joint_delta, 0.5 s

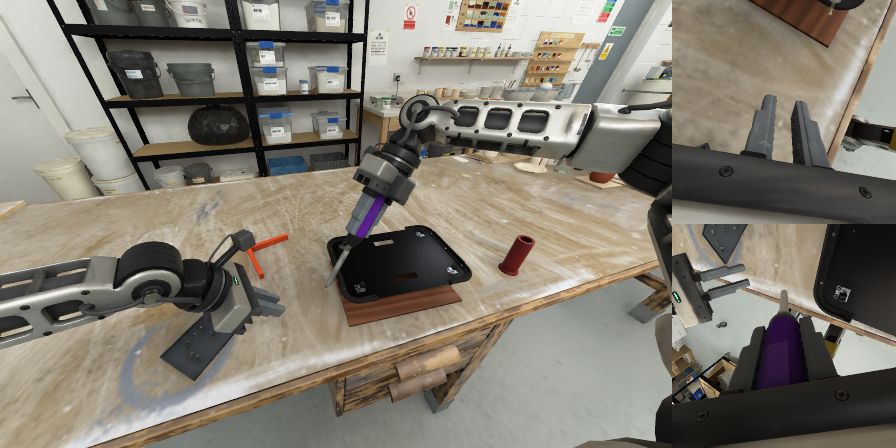R joints 112 57 -109 96 -46 76 18, 429 -188 229, -14 55 -83, 22 -80 -57, 29. L joints 84 37 -97 113 -100 44 0, 411 -14 108, 15 -60 -78, -98 -21 -2, 16. Torso joints 349. Base. Head -20 35. Camera 122 -30 479, 77 -28 -57, -34 -94 0

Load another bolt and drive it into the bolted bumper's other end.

R595610494574358646530472 L498487500414642565153500 T507 B500500500 E500500
